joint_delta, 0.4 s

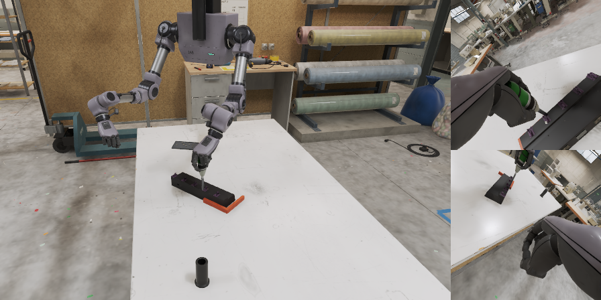R joints 28 6 74 38 -84 -60, 579 -229 144, 0 0 -100, 50 87 0, 0, tips 15 41 108, 21 49 109, 5 44 70, -11 41 62, -27 38 56. L joints 25 4 82 20 -73 -25, 607 257 172, -1 0 -100, -91 41 1, 29, tips 15 -24 124, 22 -68 125, 5 -68 125, -12 -43 56, -28 -40 51. Torso joints 563. Base. Camera 1635 781 831, -83 -34 -45, -39 92 2

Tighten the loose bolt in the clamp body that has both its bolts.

R499500502500499501500t501501499i500499500m500500500r500500500l500500500 L494500496501508497485t504464486i500519494m499518492r500500500l500500500 B500500500
